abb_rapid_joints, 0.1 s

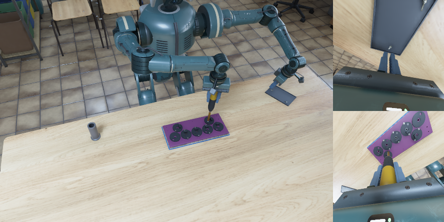R joints 105 -1 -98 82 -73 84 -75, 417 87 206, 0 1 -100, -42 -91 0, 30. L joints 32 90 -55 86 100 -82 -156, 290 550 38, -25 -16 -96, 51 -86 1, 7. Torso joints 345. Base. Camera 1074 -352 1031, -61 20 -77, 31 95 1
T_ROB_R: MoveAbsJ [105.3,-0.5,-98.3,81.8,-73.1,84.0,-74.9], vmax, fine, tool0;
T_ROB_R: g_MoveTo 29.6;
T_ROB_L: MoveAbsJ [31.8,90.4,-54.9,85.9,99.8,-82.2,-155.9], vmax, fine, tool0;
T_ROB_L: g_MoveTo 7.1;
Set_torso [344.9];
Set_base [0.0,0.0,0.0];

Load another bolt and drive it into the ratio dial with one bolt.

T_ROB_R: MoveAbsJ [105.4,-0.5,-98.2,81.9,-73.1,84.0,-74.9], vmax, fine, tool0;
T_ROB_R: g_MoveTo 0.0;
T_ROB_L: MoveAbsJ [31.6,90.4,-55.0,85.3,99.8,-82.0,-156.3], vmax, fine, tool0;
T_ROB_L: g_MoveTo 8.5;
Set_base [0.1,0.0,0.0];
